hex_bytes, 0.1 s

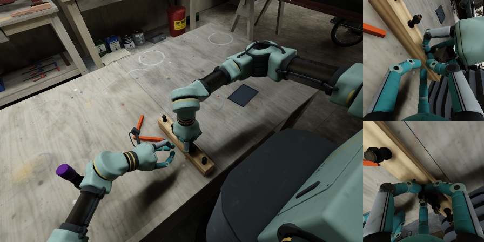R -5 599 360, 0 100 0, 83 0 -55, 7, tips 0 -13 132, 10 5 132, -10 6 132. L -68 568 316, 67 53 52, 41 -85 33, 12, tips 0 14 146, 12 -7 146, -12 -7 146. Base. Camera 661, -4 78 62, 100 5 0

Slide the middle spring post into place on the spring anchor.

800800800800800800FFF800800800800800800800800800800800800800800800EA2800800800800800800800800800800800800
